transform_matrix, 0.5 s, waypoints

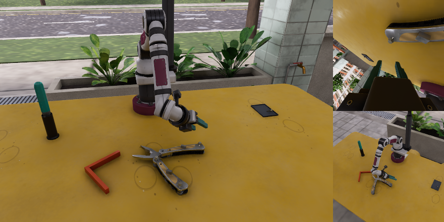R 325 152 72, -48 61 -63, -47 -78 -41, 38. Camera 1041 -95 548, -87 15 -48, 17 99 0
matrix: 0.743 -0.469 -0.478 0.325 -0.099 -0.783 0.614 0.152 -0.662 -0.409 -0.628 0.072; gripper: 0.038

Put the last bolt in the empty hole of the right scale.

matrix: 0.886 0.104 -0.452 0.287 0.284 -0.892 0.351 0.264 -0.367 -0.439 -0.820 0.074
